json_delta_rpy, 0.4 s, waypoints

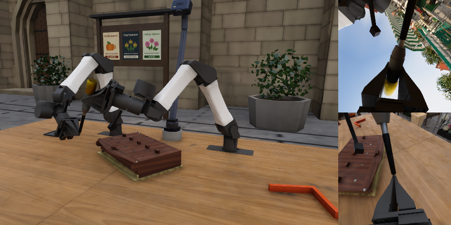R 412 -230 109, 35 77 -53, 93 -36 10, 2. L 436 -159 246, 41 -84 36, 90 33 -28, 29. Camera 1119 433 368, -91 -37 -19, -38 93 1

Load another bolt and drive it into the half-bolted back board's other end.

{"right": {"position": {"x": 0.4, "y": 1.4, "z": 1.3}, "rotation": {"roll": 0.3, "pitch": -0.4, "yaw": 0.3}, "grip": 0.00}, "left": {"position": {"x": -0.1, "y": -0.1, "z": -0.1}, "rotation": {"roll": 0.0, "pitch": 0.1, "yaw": -0.1}, "grip": 0.32}}
